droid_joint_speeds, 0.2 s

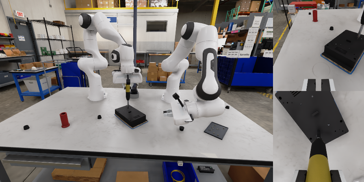R joints 30 -8 22 147 5 41 38, 337 -17 211, 0 0 -100, 17 -98 0, 30. L joints -25 31 20 125 67 75 28, 549 220 136, -10 -97 -23, -99 10 0, 7. Camera 1169 94 487, -94 -6 -34, -6 100 1

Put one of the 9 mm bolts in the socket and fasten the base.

[0.00, 0.01, 0.00, 0.01, 0.00, -0.02, 0.00, 1.00, 0.00, 0.00, 0.00, 0.00, 0.00, 0.00, 0.00, 0.89]
